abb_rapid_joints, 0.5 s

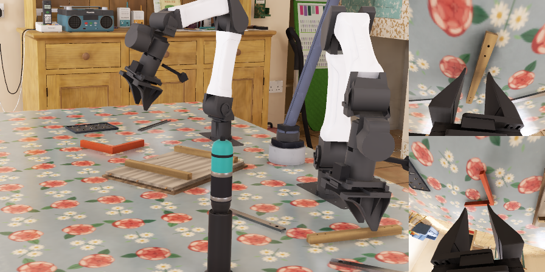R joints 16 -10 113 58 106 -7, 325 -276 130, 38 -18 -91, -30 91 -30, 40. L joints -67 2 123 54 84 -70, 140 545 29, 11 -2 -99, 5 100 -2, 42. Camera 938 1542 473, -40 -89 -22, -92 40 2
T_ROB_R: MoveAbsJ [16.4,-10.3,113.4,57.7,106.1,-7.1], vmax, fine, tool0;
T_ROB_R: g_MoveTo 40.3;
T_ROB_L: MoveAbsJ [-67.1,2.4,122.7,53.6,83.6,-70.0], vmax, fine, tool0;
T_ROB_L: g_MoveTo 42.1;

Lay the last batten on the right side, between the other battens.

T_ROB_L: MoveAbsJ [-67.0,4.3,124.1,50.4,84.9,-71.4], vmax, fine, tool0;
T_ROB_L: g_MoveTo 39.9;
